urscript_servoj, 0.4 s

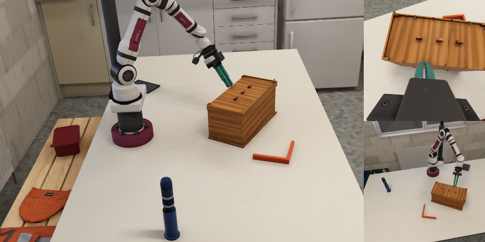R joints -35 23 117 -67 43 98, 403 135 159, 49 -26 -83, -50 -87 -2, 6. Camera 363 -1603 975, -8 87 -49, 100 5 -8
servoj([-0.6114, 0.3935, 2.0452, -1.1622, 0.7590, 1.7119])
rq_move(236)

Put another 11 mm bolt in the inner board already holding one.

servoj([-0.6118, 0.3955, 2.0417, -1.1599, 0.7657, 1.7136])
rq_move(187)
